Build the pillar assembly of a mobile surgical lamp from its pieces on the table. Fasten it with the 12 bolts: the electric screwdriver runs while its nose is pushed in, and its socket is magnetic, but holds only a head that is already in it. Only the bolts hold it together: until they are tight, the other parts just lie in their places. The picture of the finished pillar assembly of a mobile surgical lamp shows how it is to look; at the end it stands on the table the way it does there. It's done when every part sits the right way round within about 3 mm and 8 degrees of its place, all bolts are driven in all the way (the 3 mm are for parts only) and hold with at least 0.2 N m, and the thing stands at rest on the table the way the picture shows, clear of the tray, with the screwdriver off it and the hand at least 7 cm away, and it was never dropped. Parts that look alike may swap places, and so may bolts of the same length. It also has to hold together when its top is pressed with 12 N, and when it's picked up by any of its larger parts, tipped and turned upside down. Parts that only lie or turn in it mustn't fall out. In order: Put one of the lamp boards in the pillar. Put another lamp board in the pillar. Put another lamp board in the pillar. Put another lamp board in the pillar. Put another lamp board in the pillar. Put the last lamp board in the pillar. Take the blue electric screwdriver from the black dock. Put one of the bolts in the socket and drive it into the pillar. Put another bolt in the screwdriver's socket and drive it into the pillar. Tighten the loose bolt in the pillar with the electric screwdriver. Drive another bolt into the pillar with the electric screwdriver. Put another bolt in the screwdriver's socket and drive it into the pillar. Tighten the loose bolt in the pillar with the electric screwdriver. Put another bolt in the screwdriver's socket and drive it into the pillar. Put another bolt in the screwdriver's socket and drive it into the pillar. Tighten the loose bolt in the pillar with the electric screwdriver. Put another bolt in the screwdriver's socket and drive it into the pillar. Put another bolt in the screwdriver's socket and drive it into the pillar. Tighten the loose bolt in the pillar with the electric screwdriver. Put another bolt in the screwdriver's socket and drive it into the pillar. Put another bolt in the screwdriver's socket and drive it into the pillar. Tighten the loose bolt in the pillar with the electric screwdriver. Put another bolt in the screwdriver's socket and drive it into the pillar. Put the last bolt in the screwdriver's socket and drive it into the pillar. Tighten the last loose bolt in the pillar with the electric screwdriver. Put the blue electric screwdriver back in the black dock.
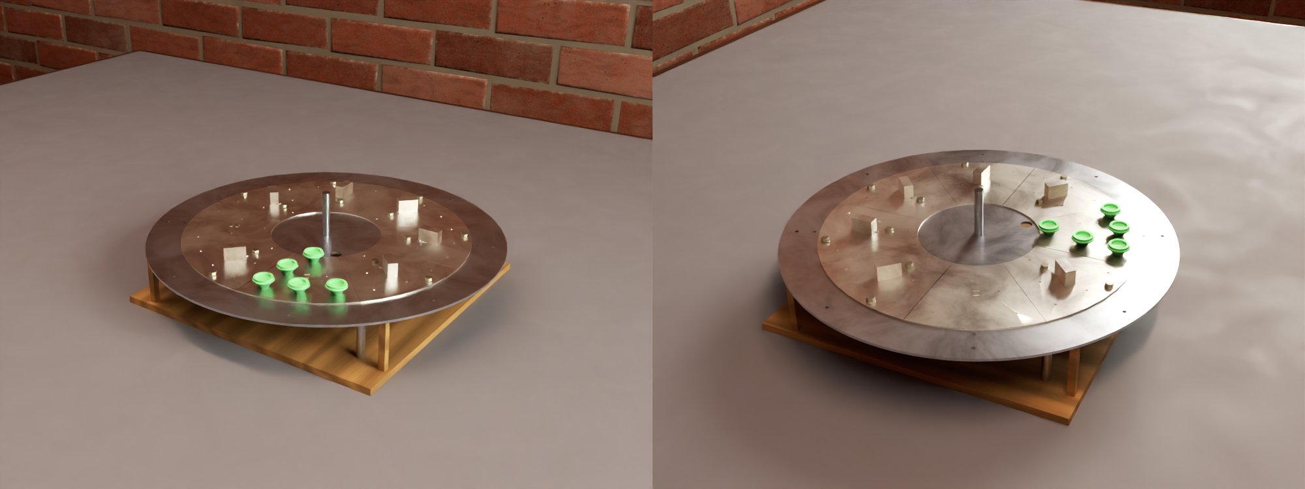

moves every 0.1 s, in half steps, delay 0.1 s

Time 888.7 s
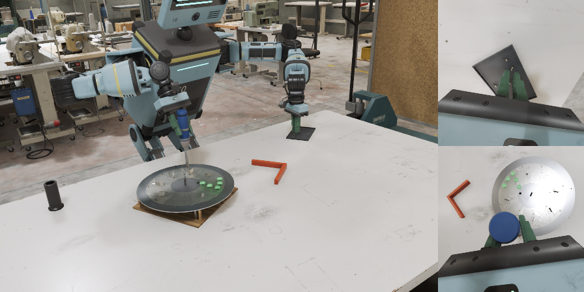C523 R466619550534586462426500433034e371579564 L576660645501600499458501591009e582586720

R500502500 L500504500
R500506500 L500510500
R500508502 L500512500
R500510502 L500510500e499498496
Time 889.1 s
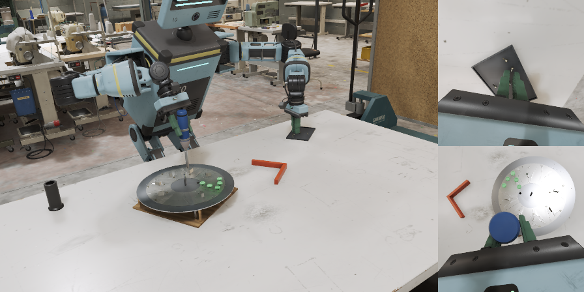C523 R466619550534586462426500433034e371579564 L576661645501600499458501591009e582587719

R500510500 L500508500
R500510500 L500508498
hold
R500508500
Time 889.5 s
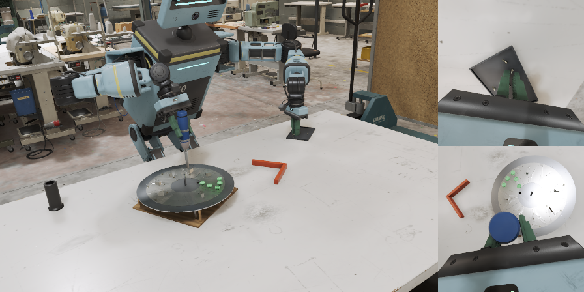C523 R466620550534586462426500433034e370579564 L576663645501600500458501591009e582587719

R500510500
hold
hold
hold
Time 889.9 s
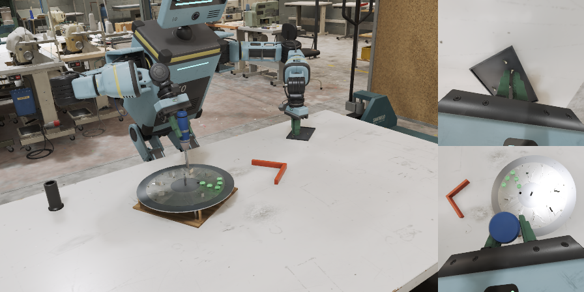C523 R466620550534586462426500433034e370579564 L576663645501600499458501591009e582587719

R500508500
hold
hold
hold
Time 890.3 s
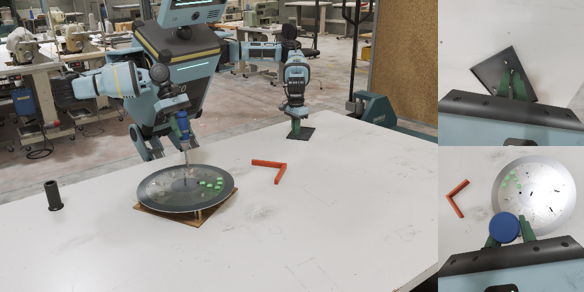C523 R466620550534586462426500433034e370579564 L576663645501600499458501591009e582587719

hold
R500508500
hold
R502510500
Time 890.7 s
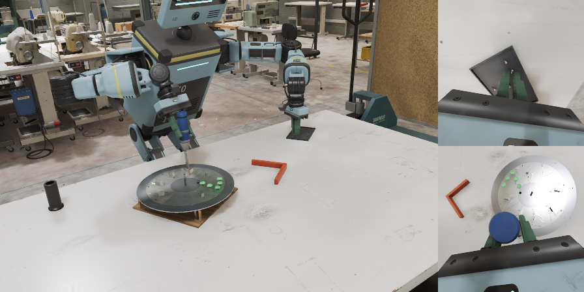C523 R466620550534586462426500433034e370579564 L576663645501600499458501591009e582587719

hold
hold
R500508500
hold
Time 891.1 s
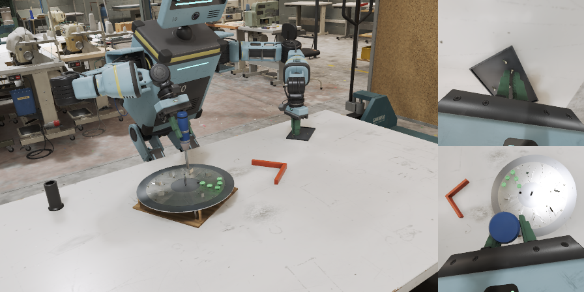C523 R466621550534586462426500433034e371579564 L576663645501600499458501591009e582587719

R500506500
R500502500
R500500500
R500500500
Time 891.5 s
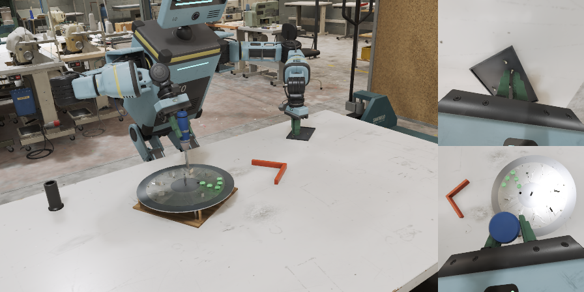C523 R466620550534586462426500433034e370579564 L576663645501600499458501591009e582587719

R500500500
hold
hold
R500502502
hold
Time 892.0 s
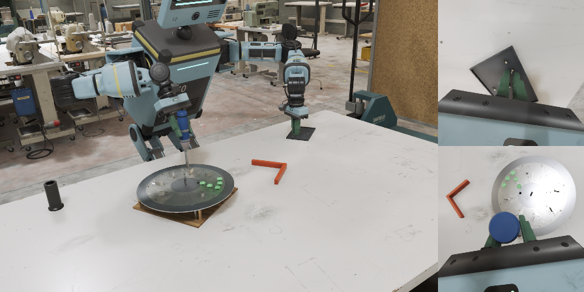C523 R466620550534586462426500433034e370579564 L576663645501600499458501591009e582587719

hold
hold
hold
hold
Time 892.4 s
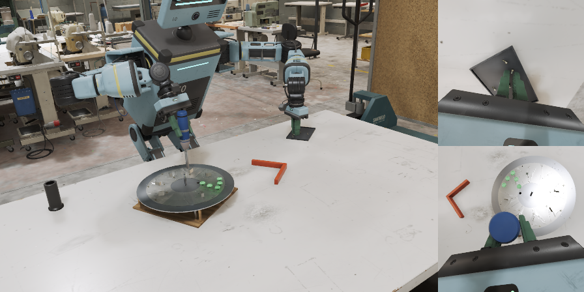C523 R466620550534586462426500433034e371579564 L576663645501600499458501591009e582587719

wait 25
L500500500500500500503
R500500500 L500500500500500500503
L500500500500500500503
R500498500 L500500500500500500495
R500496500
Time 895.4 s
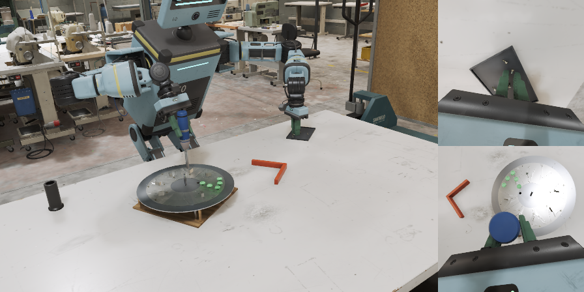C523 R466620550534586462426500433034e370579564 L576663645501600499458501591013e582587719

hold
R500494498
R500494500 L498502500
R500492502 L498502498
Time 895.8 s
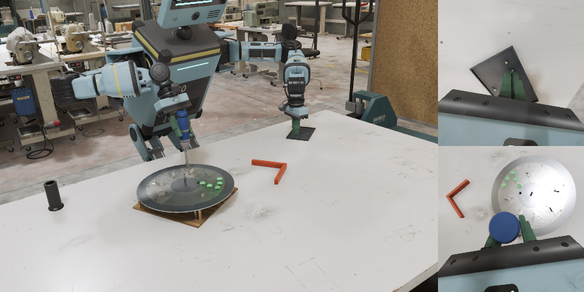C523 R466620550534587463426500433034e370579564 L576663645501600500458501591003e582587719

R498492502 L496500499
R498494500 L496500499
R498496498 L498500498
R502496500 L498500498
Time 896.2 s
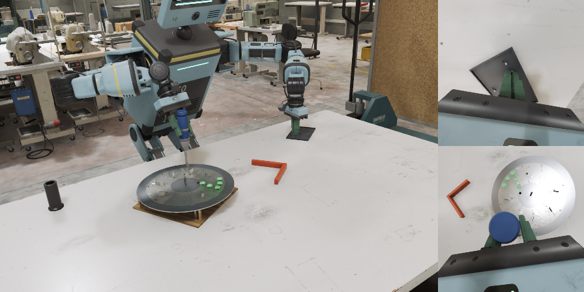C523 R465619550534587463426500433034e370579564 L575663644501600500458501591003e582587718

hold
hold
hold
L498500500500500500495
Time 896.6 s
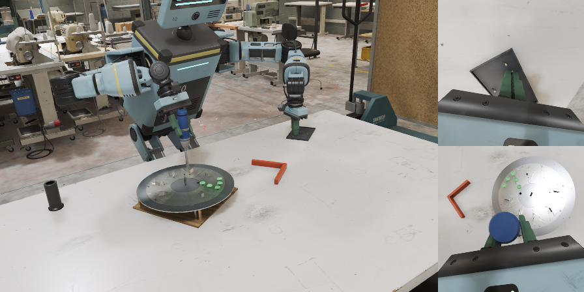C523 R466619550534587463426500433034e371579564 L575663644501600499458501591003e582587718

hold
hold
hold
hold
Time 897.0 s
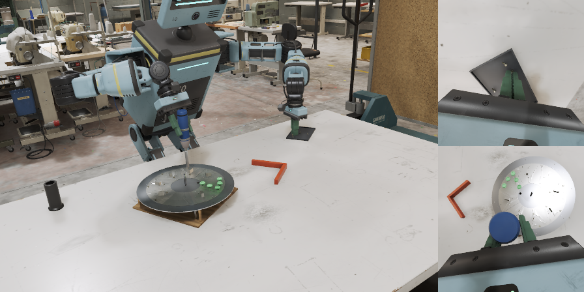C523 R466619550534586463426500433034e371579564 L574663644501600500458501591002e582587718

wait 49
R500494500 L500496500
R500484502 L500488500
R500466502 L495474497498500502500
R501446504 L490460492495500507500
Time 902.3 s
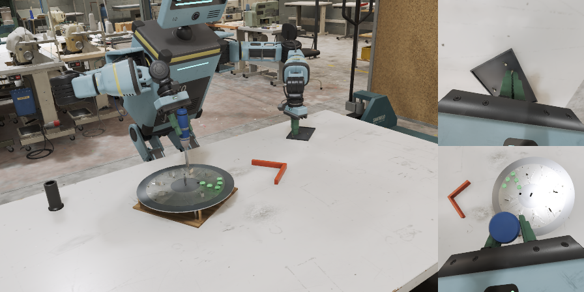C523 R466617550534586463426500433034e371578564 L574662644501600499458501591002e582586718

R510434510e519470494 L477456478489496515500
R530430524 L460460460479492525500
R552440540 L445468445469490535500
R571456552e587464479 L431474439465488547500
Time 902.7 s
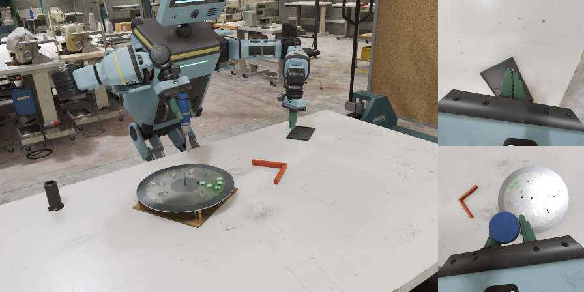C523 R469604552534586463426500433034e375573562 L569653639490599490455504589002e582583720

R580460558 L424462433460486552500
R578468559 L424454433459486556500
R578470559e598464499 L425446430460488558500
R580470558 L430440431460488560500e496550501
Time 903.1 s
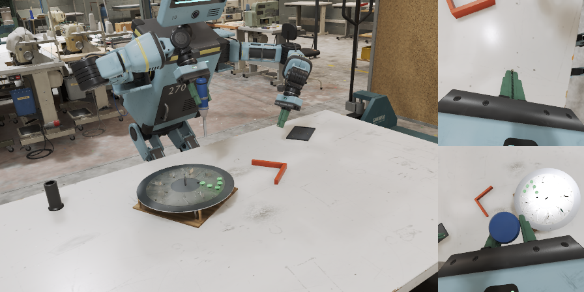C523 R485596564533587463426500433034e396565559 L553645625458583463445509583002e581591722

R581468560 L435434438462490560500
R583466562 L445426446463490557500
R581472562 L457440462470494550500
R579470562 L472456475479496535500
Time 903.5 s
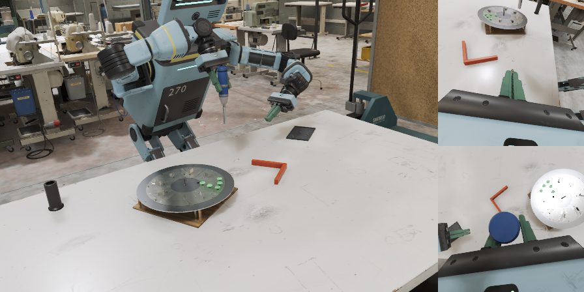C523 R503590577533587463426500433034e418558561 L539631612433545441435505576002e580602721

R573470560 L484476485488498521500
R570470558 L492490493
R565478555
R558490549e560482540
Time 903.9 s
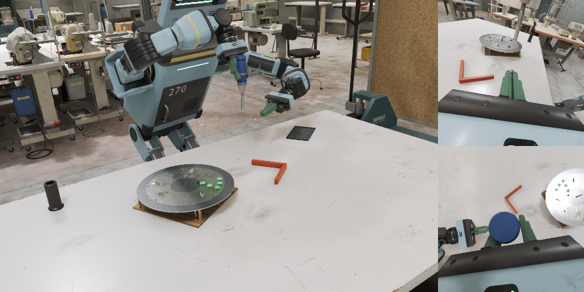C523 R519584590533587463426500433034e438552570 L535625608428526436434500575002e578609721

R550500540
R547506537 L500500500
R542512534
R537514529
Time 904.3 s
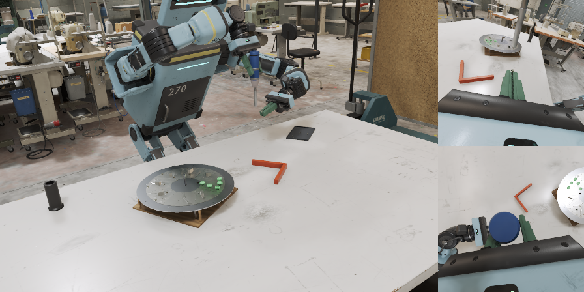C523 R531583600533587463426500433034e450550578 L535625608428526436434501575002e578608721

R529514522
R519508514
R510504508
R503500503
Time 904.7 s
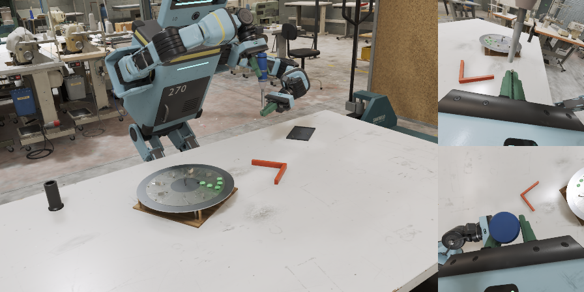C523 R538586605534587463426500433034e456551582 L535625608428526436434501575002e578608721

hold
hold
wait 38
R497502503
R493508508
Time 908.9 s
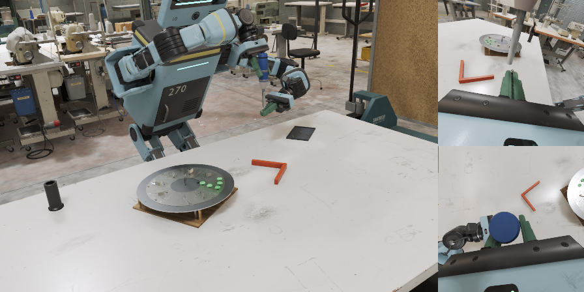C523 R538587605534587463426500433034e457551582 L535625608428526436434501575002e578608721

R493512508
R495512505
R497510505
R498508502
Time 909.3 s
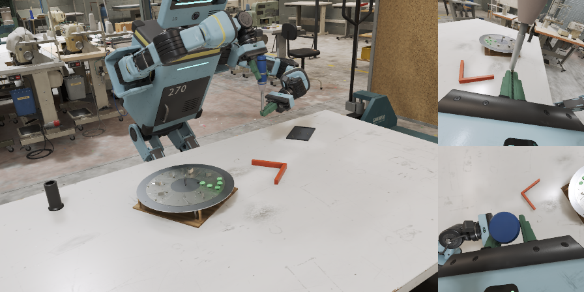C523 R537589607534586463426500433034e457552582 L535625608428526436434501575002e578608721

hold
L500498500
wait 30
R498500500
R495502503
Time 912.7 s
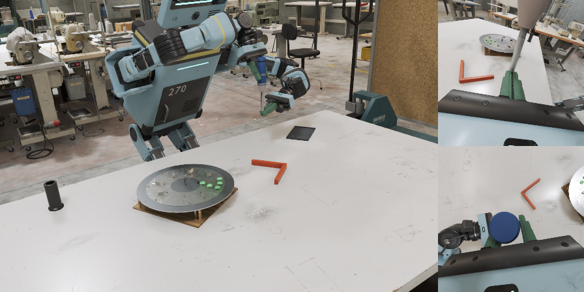C523 R537590607534586463426500433034e457552582 L535625608428527436434501575002e578608721

hold
R496500499
R499500496
hold
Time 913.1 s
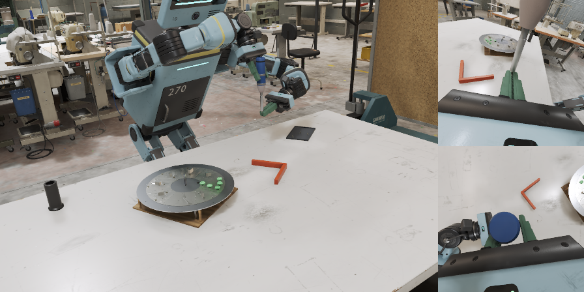C523 R536590607534586463426500433034e456552581 L535625608428527436434501575002e578608721

R502500498
R504500501
R502500502
R499500504 L498498502498500502500
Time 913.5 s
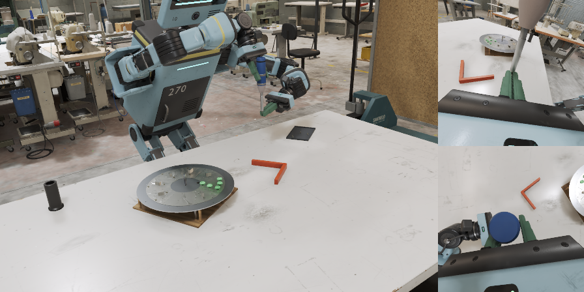C523 R537590607533587463426500433034e457553581 L535625608428527436433501575002e578608720

hold
R497500503 L500498500
R496500501
R498500498
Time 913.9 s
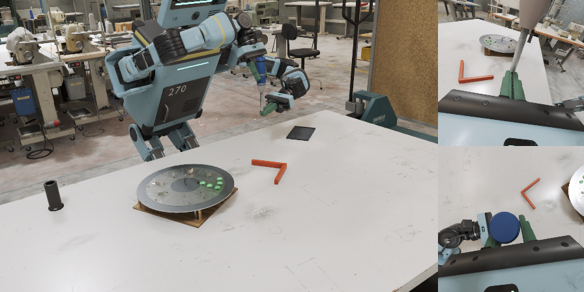C523 R536590607534586463426500433034e457552582 L535625608428526436434500575002e578609721

R499500496
R502500498
hold
hold
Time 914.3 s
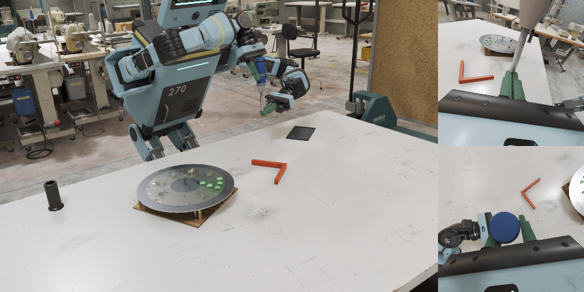C523 R536590607534586463426501433034e456552581 L535625608428526436433500575002e578609721

hold
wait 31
R500504500 L500500500
R500508500 L498500498
R500512500 L498498498
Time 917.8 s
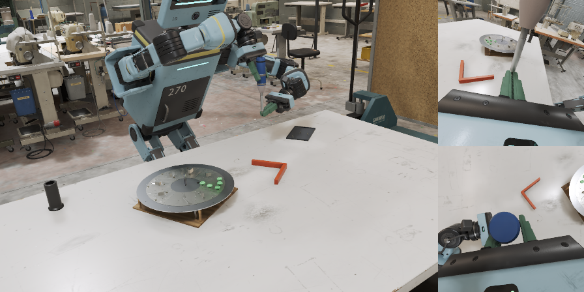C523 R536591607534587463426501433034e456553581 L535625608428526436433500575002e578609721

R500510500
R500508500 L498494498493500506500
L498494498488500511500
L498494498485500516500
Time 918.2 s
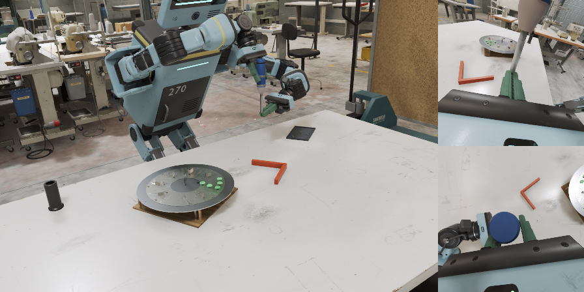C523 R536592607533587463426500433034e457553581 L535626608427523435433501575002e577610721

L498494498484500520500
L498494498484500520500
L498496498485500516500
L498496498488500513500
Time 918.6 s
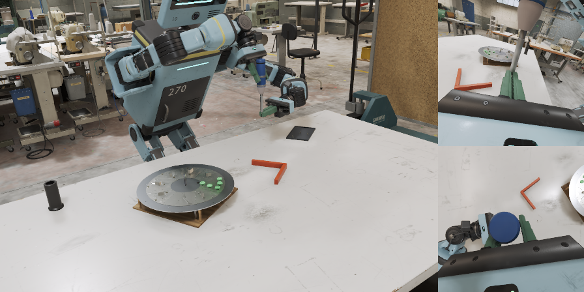C523 R536592607534586463426500433034e457553581 L535625607425507434434500575002e574618721

R502502500 L500496498492500508500
R502500500
R500498500
R500494500
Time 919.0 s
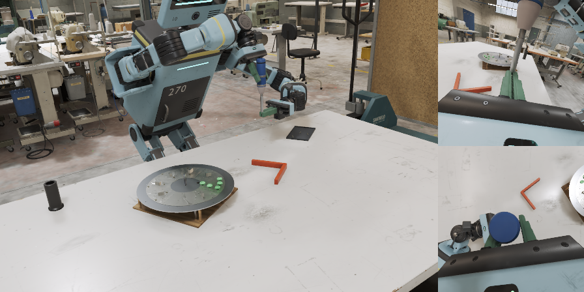C523 R536591607534586463426500433034e457553581 L535625607425500434434501575002e572622721

R500494500
hold
hold
hold
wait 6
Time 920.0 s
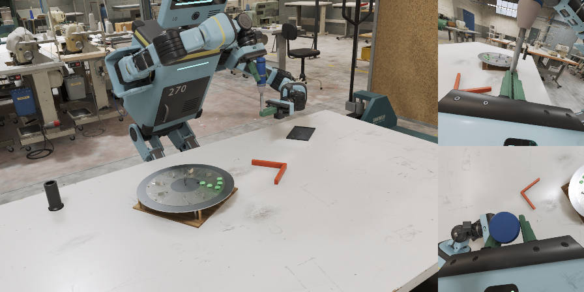C523 R536591607533587463426500433034e456553581 L535625607425500434434501575002e572622721

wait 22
L498500500500500500515
L498500500500500500509
hold
hold
hold
L500500500
